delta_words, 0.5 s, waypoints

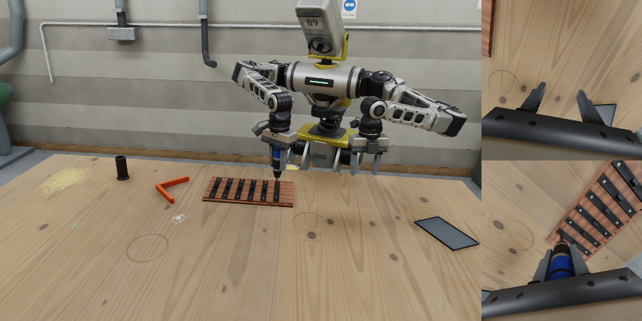R 124 480 1057, 1 100 0, -70 0 71, 32. L 399 490 1031, 0 100 -1, 100 0 3, 60. Base. Camera 623, 0 40 91, 100 -1 0

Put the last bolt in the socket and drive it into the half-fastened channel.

R down 5 near 1 close 10 L right 0 B500500500
